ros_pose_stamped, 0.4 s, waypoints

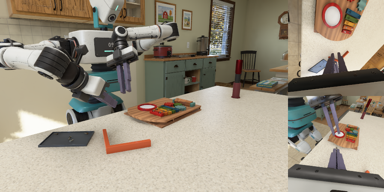R 485 -223 103, -28 76 -59, 95 31 -5, 2. L 446 -135 133, 49 -27 -83, 82 46 34, 14. Base. Camera 1026 -543 283, -73 63 -25, 66 75 -2
right_pose: {position: {x: 0.4854, y: -0.2230, z: 0.1032}, orientation: {x: -0.533, y: -0.715, z: -0.248, w: 0.378}}
right_gripper: {position: 0.0018}
left_pose: {position: {x: 0.4460, y: -0.1354, z: 0.1329}, orientation: {x: 0.518, y: 0.803, z: 0.022, w: 0.294}}
left_gripper: {position: 0.0142}
base: {forward: 0.0000, left: 0.0000, turn_left: 0.000}

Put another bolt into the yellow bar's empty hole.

right_pose: {position: {x: 0.4768, y: -0.1728, z: 0.1008}, orientation: {x: -0.365, y: -0.776, z: -0.376, w: 0.350}}
right_gripper: {position: 0.0030}
left_pose: {position: {x: 0.4463, y: -0.1354, z: 0.1323}, orientation: {x: 0.519, y: 0.803, z: 0.022, w: 0.293}}
